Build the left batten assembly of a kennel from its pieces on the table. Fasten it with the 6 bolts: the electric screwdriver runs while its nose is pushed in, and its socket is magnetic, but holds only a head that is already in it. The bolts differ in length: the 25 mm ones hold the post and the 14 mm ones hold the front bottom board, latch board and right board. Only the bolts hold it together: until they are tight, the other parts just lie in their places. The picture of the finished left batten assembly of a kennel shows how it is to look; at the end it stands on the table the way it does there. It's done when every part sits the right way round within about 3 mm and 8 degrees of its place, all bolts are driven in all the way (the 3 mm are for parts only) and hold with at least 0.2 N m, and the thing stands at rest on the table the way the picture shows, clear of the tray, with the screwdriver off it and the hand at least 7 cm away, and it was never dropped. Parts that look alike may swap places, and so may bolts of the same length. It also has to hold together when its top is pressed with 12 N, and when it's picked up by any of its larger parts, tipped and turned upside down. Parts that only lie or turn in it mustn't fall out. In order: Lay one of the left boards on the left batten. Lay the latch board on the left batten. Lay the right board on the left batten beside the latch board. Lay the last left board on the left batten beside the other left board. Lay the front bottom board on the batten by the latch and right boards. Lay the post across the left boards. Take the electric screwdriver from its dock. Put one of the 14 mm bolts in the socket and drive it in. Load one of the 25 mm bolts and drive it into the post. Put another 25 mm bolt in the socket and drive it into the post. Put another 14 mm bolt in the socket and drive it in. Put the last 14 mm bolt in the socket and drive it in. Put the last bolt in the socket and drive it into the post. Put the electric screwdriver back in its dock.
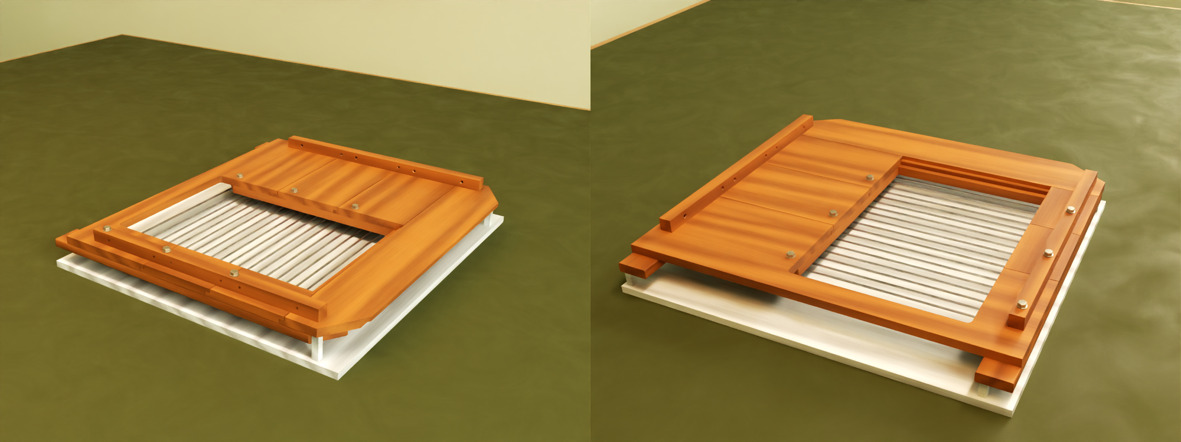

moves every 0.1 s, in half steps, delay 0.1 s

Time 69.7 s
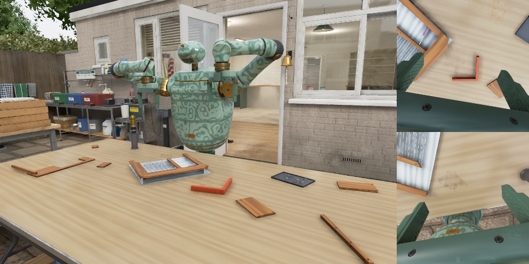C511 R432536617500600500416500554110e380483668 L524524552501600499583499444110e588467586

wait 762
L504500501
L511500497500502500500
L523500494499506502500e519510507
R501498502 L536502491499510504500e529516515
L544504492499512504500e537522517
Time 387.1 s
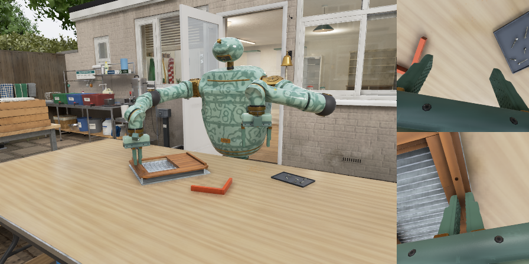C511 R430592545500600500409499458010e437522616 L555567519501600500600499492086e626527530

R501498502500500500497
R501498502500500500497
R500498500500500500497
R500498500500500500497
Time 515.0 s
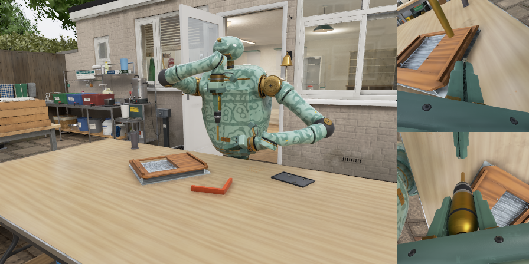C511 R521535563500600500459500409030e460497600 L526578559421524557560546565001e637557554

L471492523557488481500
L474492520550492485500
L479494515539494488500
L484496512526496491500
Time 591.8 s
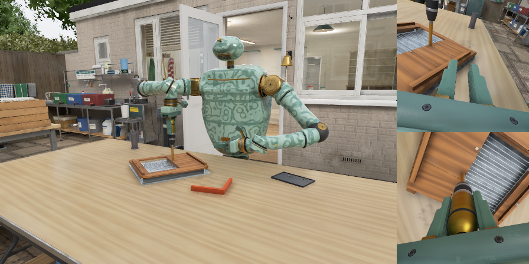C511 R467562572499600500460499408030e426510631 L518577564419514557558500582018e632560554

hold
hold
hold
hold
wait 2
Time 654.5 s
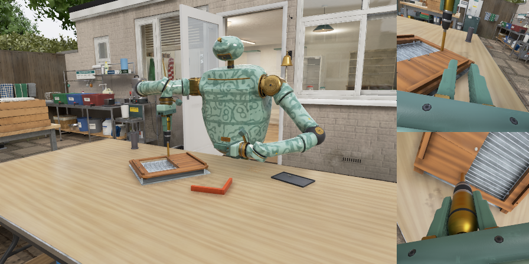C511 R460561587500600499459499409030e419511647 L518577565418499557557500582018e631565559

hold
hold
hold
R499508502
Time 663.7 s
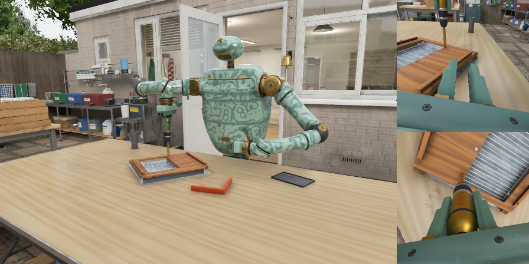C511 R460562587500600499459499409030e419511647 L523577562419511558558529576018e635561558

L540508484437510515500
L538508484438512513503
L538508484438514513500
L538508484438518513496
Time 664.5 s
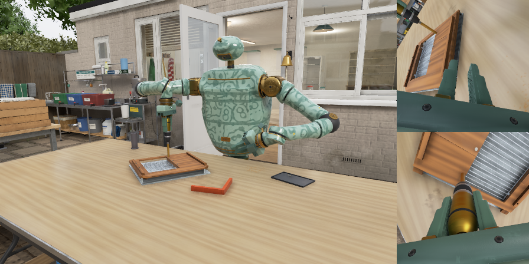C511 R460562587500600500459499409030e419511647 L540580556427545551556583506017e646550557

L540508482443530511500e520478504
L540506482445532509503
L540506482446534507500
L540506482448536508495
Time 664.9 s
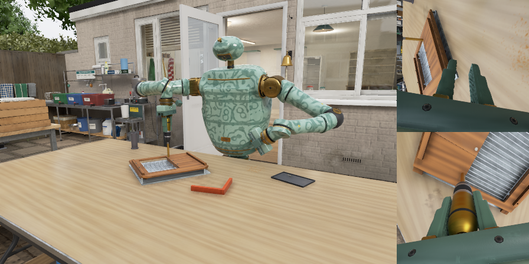C511 R460562587500600499459499409030e419511647 L548581553435561545546579460020e651544558

L540506482448540506500
L540506482450542507500
L541506480453542505500e513480504
L543506481453544503500
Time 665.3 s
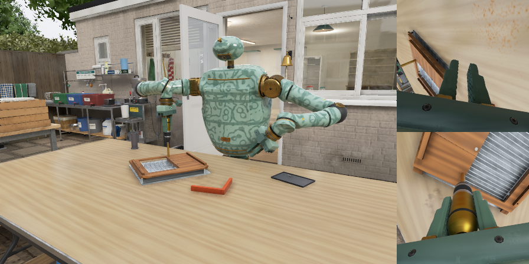C511 R460562587500600499459499409030e419511647 L557583549444573539525559424015e654539558

L540504482454546501500
L540504482456548500503
L538504482459550499500e507492504
L539506480459552499496
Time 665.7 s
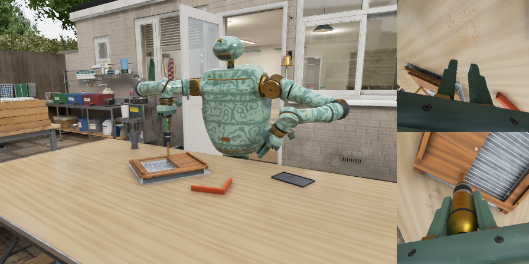C511 R460562587500600499459499409030e419511647 L566584546456584530494531405018e656536559

L539506480461552497500
L541506480464554496500
L543504481466556495500
L543502481469556493500
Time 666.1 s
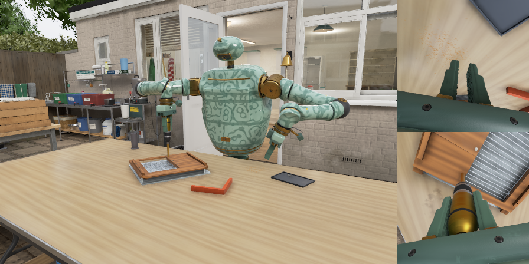C511 R460562587500600499459499409030e419511647 L575585542468592521457506410014e657535561

L542504483470556489500e504500507
L542504483472556490503
L543502481474558488500
R500510500 L543502481477560487497
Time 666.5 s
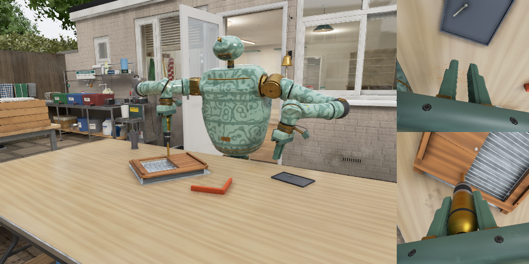C511 R460562587500600499459499409030e419511648 L585586538481598512424493435017e658535563

L541502480477560485500
L538506482482556484500e502508509
L534516485485548485500
R499508502 L527526487489536488500
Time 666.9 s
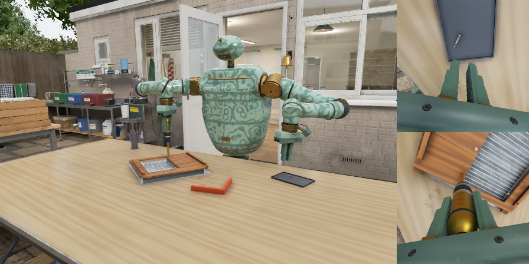C511 R460562587500600499459499409030e420511647 L593588534495600503404496472012e659537565

L517534492492524491500
L509534496495514495500
L504528499
L500522500
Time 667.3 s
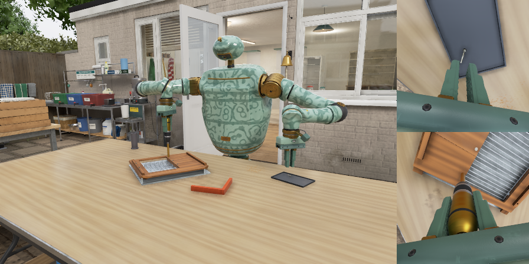C511 R460562587500600499459499409030e420511647 L596595533499600500401499484012e658541568

hold
L500504500
hold
hold
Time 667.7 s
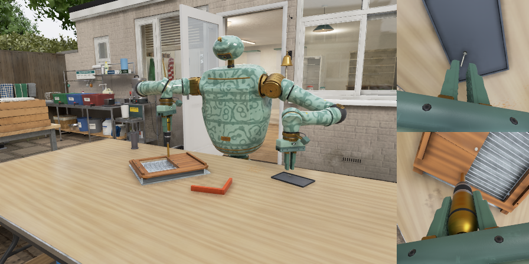C511 R460562587500600499459499409030e420511647 L596596533499600500401499484012e658542568

hold
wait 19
L498506499500502500500
L498518499
L501528498500504500500
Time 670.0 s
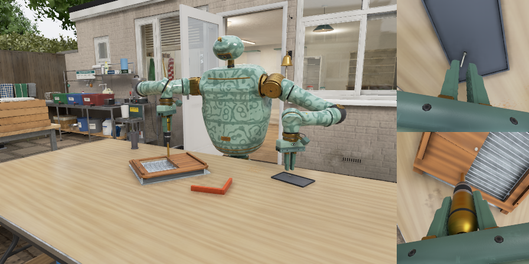C511 R460562587500600499459499409030e419511647 L596598532499600500401499485012e657543569

L502534501
L500528500e494528515
L500516500
hold
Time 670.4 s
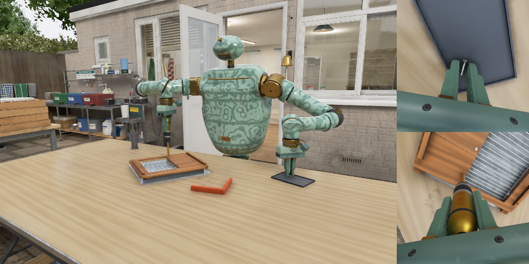C511 R460562587500600499459499409030e419511647 L596604532499600500401499486012e656548571

L500502500
hold
hold
R500510500 L500502500502500501488
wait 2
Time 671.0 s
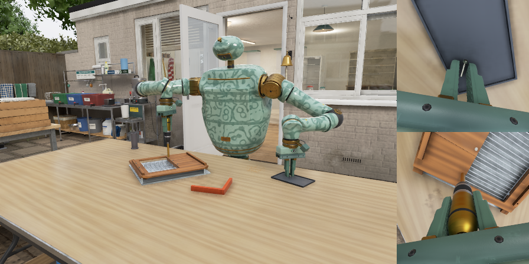C511 R460562587500600499459499409030e419511647 L596604532499600500401499486002e656548571

hold
R499508502
hold
hold
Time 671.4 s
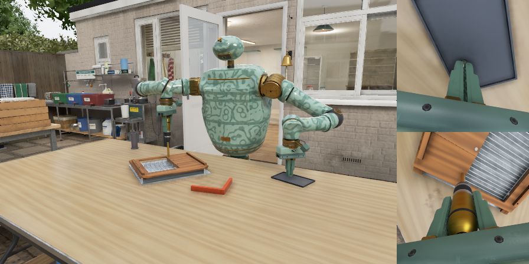C511 R460562587500600499459499409030e419511647 L596604532499600500401499486001e656548571

hold
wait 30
R500506500 L500496500
R500502500 L499488502
R499494502 L498474501
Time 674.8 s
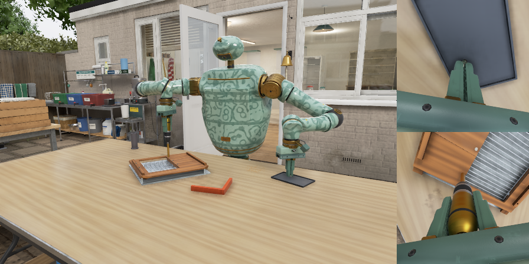C511 R460562587500600499459499409030e419511647 L596603532499600500401499486001e656547571

R501482502 L497460503500498500500
R508470500 L495452505501494502500
R520454495 L491450510505484505500
R532454490 L484458512508470509500e505474483
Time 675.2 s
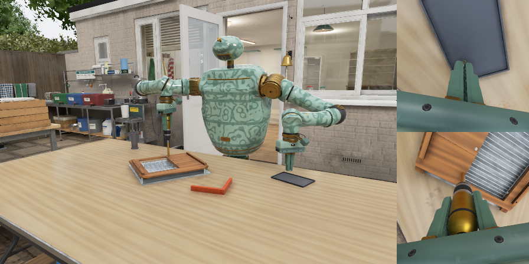C511 R461558587500600499459499409030e420508646 L595595533498600501402498483001e658540567

R540462484 L473470513514458510500
R547470480 L463484514517448513500
R554470478 L457490519519442514500e495494490
R559474477 L457494521521440514500
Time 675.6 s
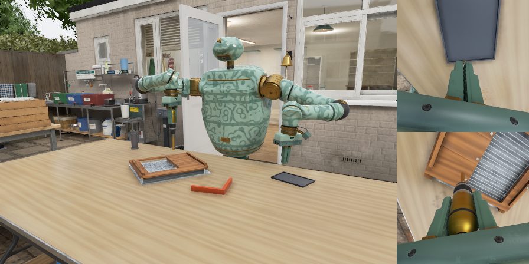C511 R470550583500600500459500409030e423505637 L588589536488599508413494451001e658537564

R559474477 L457494521523440513500
R559476475 L457494519526440510500
R558474473501498498500 L457494519529440508500e494504492
R559474475 L457494519529440508500
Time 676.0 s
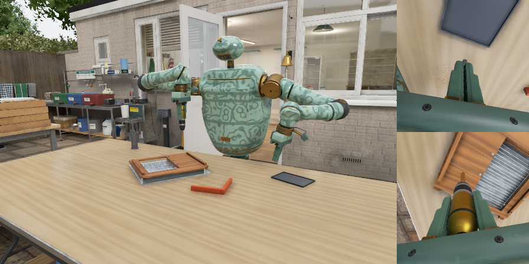C511 R482545578500600500459500409030e430501625 L579588540476595517442500418001e657536561

R559474477500500500500 L457494521531442507500
R560476478 L457492519534444505500
R560478478 L457492519536444504500
R560476478 L457492519539444503500e491514495
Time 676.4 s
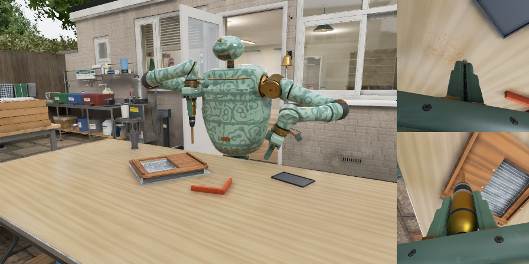C511 R495540573500600500460500409030e439498615 L569586544462589526481520404001e655537559

R560474478 L459492520539446501500
R560474478 L459492520542448499500
R560476478 L457492519544450498500
R558478479 L457492519544452498500e488522499
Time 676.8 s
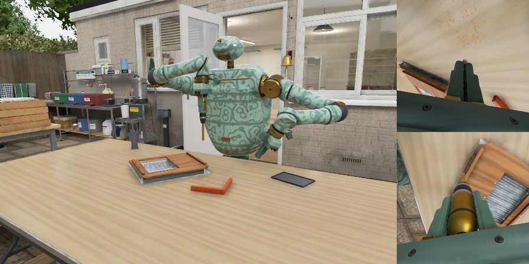C511 R507535569500600501459500409030e449494607 L560585547451580534517547414001e653539558

R555480480 L459492520547454497500
R551488483 L461492520549456495500
R539498486 L460492518550456493500
R526506491 L457492519550458491500
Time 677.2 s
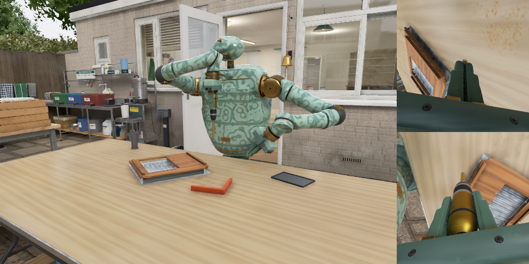C511 R519533565500600500460500409030e459492601 L552583551441569542543571445001e651544557

R514512496 L457490521552462492500
R506512500 L457490521553464490500e481530501
R502508501 L459490520555466489500
L460490518555468489500
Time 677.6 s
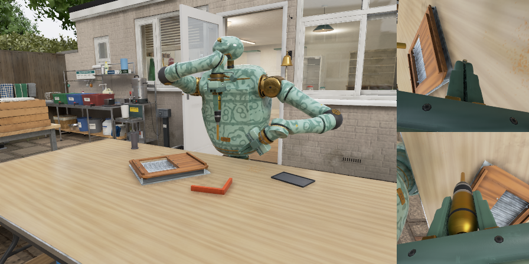C511 R521535564500600500459500409030e460494600 L542582554432556548558580490001e646549557

L460488518558470487500
L459490520558472487500
L459488520560474486500
L459490520560476486500
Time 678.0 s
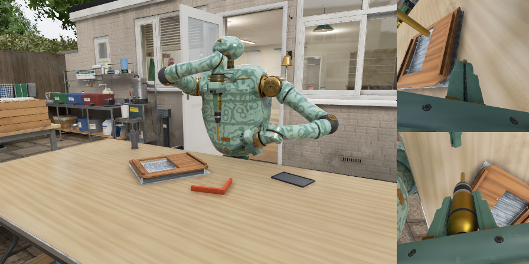C511 R521536563500600500460500409030e460494600 L534580558426540554563569535001e642554556

L459490520560478486500
L461490520561482484500
L462488518561484484500
L464490517558488485500
